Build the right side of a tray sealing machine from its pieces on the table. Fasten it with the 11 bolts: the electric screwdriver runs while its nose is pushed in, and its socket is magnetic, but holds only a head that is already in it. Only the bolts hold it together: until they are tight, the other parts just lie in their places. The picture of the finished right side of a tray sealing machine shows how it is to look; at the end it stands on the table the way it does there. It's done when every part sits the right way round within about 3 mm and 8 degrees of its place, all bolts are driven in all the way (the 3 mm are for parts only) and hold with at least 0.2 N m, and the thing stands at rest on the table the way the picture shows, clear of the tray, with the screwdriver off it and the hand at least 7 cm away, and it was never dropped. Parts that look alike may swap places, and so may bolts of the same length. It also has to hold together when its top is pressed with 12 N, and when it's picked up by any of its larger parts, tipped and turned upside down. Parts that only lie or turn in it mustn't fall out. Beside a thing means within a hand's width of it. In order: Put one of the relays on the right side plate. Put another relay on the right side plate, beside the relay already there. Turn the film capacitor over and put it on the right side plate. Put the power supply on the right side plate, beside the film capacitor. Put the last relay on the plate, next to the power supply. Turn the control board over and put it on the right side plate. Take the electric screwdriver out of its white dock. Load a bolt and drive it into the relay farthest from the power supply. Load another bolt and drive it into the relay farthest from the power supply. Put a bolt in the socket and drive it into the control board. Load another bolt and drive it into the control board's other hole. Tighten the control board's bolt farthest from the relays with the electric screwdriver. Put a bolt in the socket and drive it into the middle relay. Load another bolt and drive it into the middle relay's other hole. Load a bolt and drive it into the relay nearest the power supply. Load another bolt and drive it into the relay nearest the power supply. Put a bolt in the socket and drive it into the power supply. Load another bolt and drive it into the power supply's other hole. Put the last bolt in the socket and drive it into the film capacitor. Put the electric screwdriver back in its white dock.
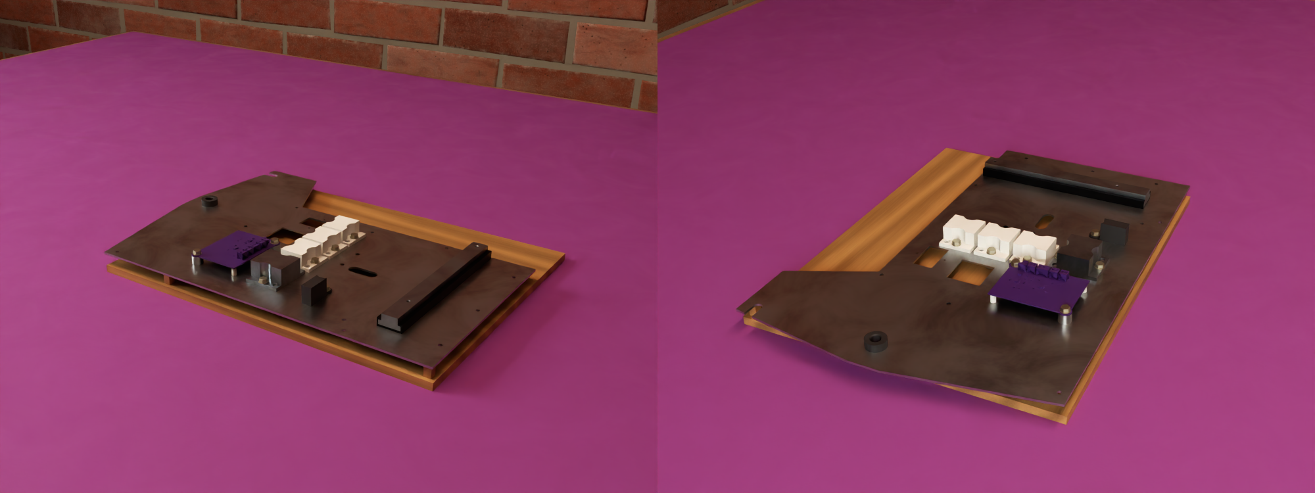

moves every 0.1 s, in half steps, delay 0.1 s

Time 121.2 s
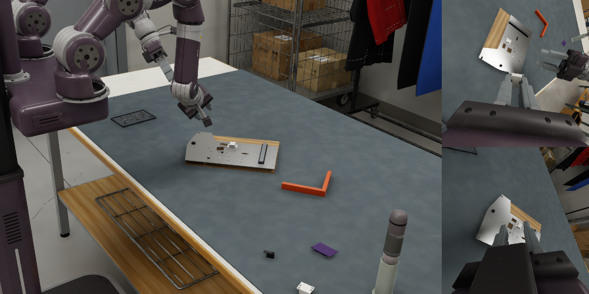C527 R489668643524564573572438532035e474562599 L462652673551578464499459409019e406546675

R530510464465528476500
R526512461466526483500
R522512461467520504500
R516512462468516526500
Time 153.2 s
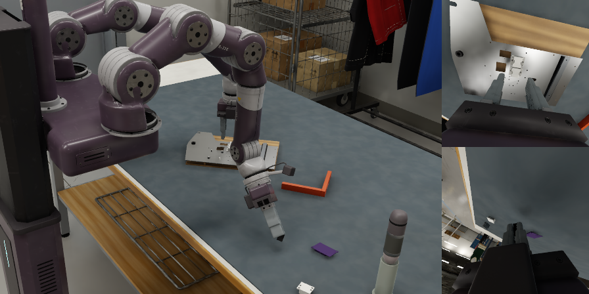C527 R540701525537575445528548583008e513589554 L512696655500600498599500483046e464595629

R502498504513550470500
R503496505512550468500
R503496505512550468500
R503498505510546469500
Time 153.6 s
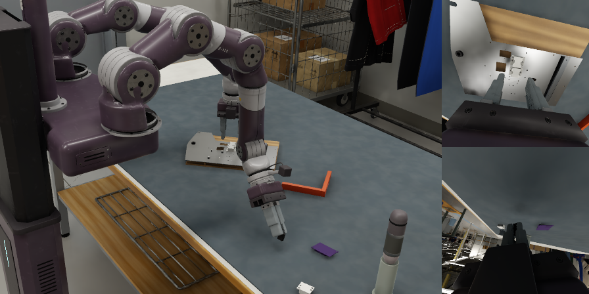C527 R541701526531573439567528568008e512591555 L512696655500600498599500483046e464595629

R502498504509542472500
R502502504508536474500
R501514502506528480500
R500524500503518488500
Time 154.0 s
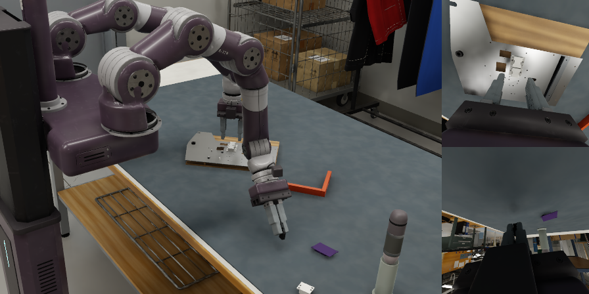C527 R542702528526571434591504541008e512595556 L512696655500600498599500483046e464595629

R500524500502508495500
R500518500501502497500
R497508499
hold
